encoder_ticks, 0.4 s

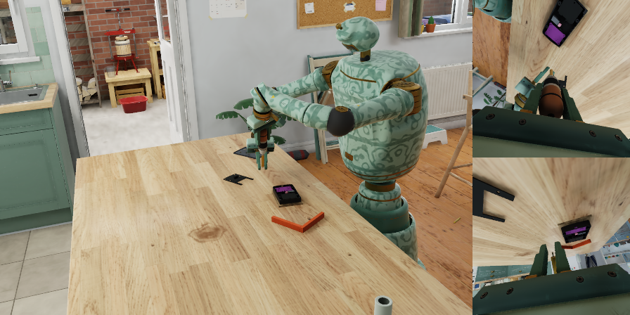R joints 70 46 -78 106 97 -48 -12, 510 -69 846, 20 70 -68, -96 27 -1, 15. L joints 97 21 -76 82 134 -101 17, 532 9 991, -12 -41 -91, 95 21 -22, 35. Torso joints 260. Base. Camera 1096 1550 1566, -26 -89 -37, -95 31 -6
2847,2569,1161,3251,3152,1506,1910,15,3155,2283,1178,2981,3567,901,2242,35,260,0,0,2048

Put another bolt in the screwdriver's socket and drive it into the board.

2867,2626,1171,3289,3202,1469,1890,15,3194,2284,1154,3004,3580,870,2287,0,260,0,0,2048
